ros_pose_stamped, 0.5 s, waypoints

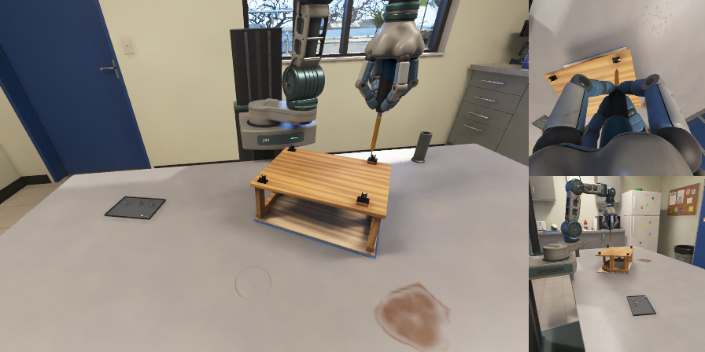R 498 220 305, 0 0 -100, 100 -9 0, 19, tips 0 -19 155, 19 0 155, 0 19 155, -19 0 155. Base. Camera 1024 -125 448, -86 10 -51, 14 99 -4
pose: {position: {x: 0.4981, y: 0.2197, z: 0.3050}, orientation: {x: -0.739, y: -0.674, z: 0.001, w: 0.002}}
gripper: {position: 0.0186}
thumb: {thumb_x: 0.0000, thumb_y: -0.0188, thumb_z: 0.1550}
index: {index_x: 0.0189, index_y: 0.0000, index_z: 0.1552}
middle: {middle_x: 0.0000, middle_y: 0.0188, middle_z: 0.1554}
ring: {ring_x: -0.0189, ring_y: 0.0000, ring_z: 0.1553}
base: {forward: 0.0000, left: 0.0000, turn_left: 0.000}

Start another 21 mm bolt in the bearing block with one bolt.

pose: {position: {x: 0.4913, y: 0.2229, z: 0.3059}, orientation: {x: -0.739, y: -0.674, z: 0.001, w: 0.002}}
gripper: {position: 0.0036}
thumb: {thumb_x: 0.0000, thumb_y: 0.0021, thumb_z: 0.1430}
index: {index_x: -0.0131, index_y: 0.0000, index_z: 0.1332}
middle: {middle_x: 0.0000, middle_y: -0.0143, middle_z: 0.1323}
ring: {ring_x: 0.0151, ring_y: -0.0010, ring_z: 0.1313}
base: {forward: 0.0001, left: 0.0000, turn_left: 0.000}
